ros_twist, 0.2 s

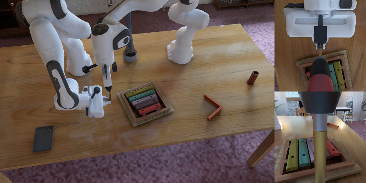R 455 -187 109, 0 99 -14, 100 -1 0, 1. L 455 -177 300, 0 0 -100, -100 0 0, 35. Camera 1261 -161 1137, -63 11 -77, 16 99 0

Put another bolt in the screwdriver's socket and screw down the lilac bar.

right_twist: {linear: {x: 0.000, y: 0.000, z: 0.000}, angular: {x: 0.00, y: 0.00, z: 0.00}}
right_gripper: {position: 0.000}
left_twist: {linear: {x: 0.000, y: 0.002, z: 0.015}, angular: {x: 0.00, y: 0.00, z: 0.00}}
left_gripper: {position: 0.025}
